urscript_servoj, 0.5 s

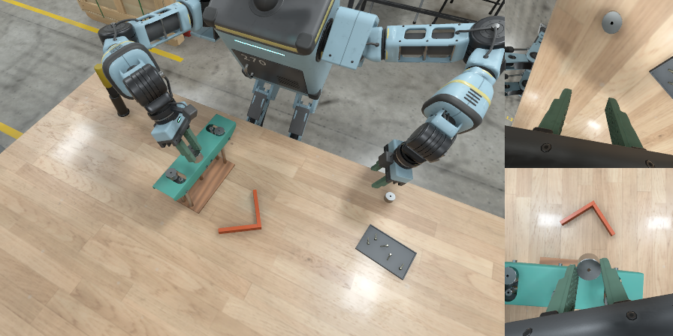R joints 127 18 -79 80 -76 82 -42, 565 5 257, 2 41 -91, 97 22 12, 30. L joints 64 110 -47 120 116 -68 -60, 328 463 123, 0 -29 -96, 94 33 -10, 46. Torso joints 356. Base. Camera 904 369 901, -47 -27 -84, -46 89 -2
servoj([2.2174, 0.3217, -1.3710, 1.3877, -1.3330, 1.4335, -0.7282]) # right
rq_move(186) # right
servoj([1.1143, 1.9206, -0.8226, 2.0956, 2.0325, -1.1840, -1.0549]) # left
rq_move(149) # left
set_torso([0.356])
set_base([0.000, 0.000, 0.0000])

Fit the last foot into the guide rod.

servoj([2.2999, 0.1054, -1.5207, 1.0262, -1.4073, 1.6767, -0.8828]) # right
rq_move(220) # right
servoj([1.0048, 1.9509, -0.9375, 2.1022, 1.6736, -1.0325, -1.0649]) # left
set_base([0.000, 0.000, 0.0002])
